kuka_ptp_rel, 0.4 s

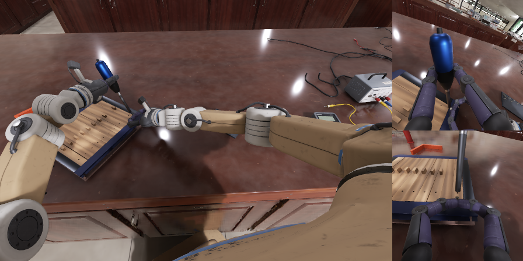R joints 55 13 -73 57 -3 -13 150, 650 -45 39, 77 49 -41, 54 -84 -1, 0, tips 0 -6 129, 0 5 129. L joints 55 -15 -2 45 -28 -26 111, 691 -37 195, 72 -64 -26, -53 -76 38, 23, tips 0 -6 151, 0 -45 156. Torso joints 439. Base. Head -28 50. Camera 97 -37 543, 56 -30 -77, -47 -88 0

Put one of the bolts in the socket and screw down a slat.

R: PTP_REL {A1 -0.36, A2 -0.27, A3 -0.12, A4 -0.13, A5 0.77, A6 -0.37, A7 -0.41}
L: PTP_REL {A1 -0.10, A2 0.07, A3 0.04, A4 -0.14, A5 -0.05, A6 0.21, A7 -0.12}
L: GRIP(8.0)
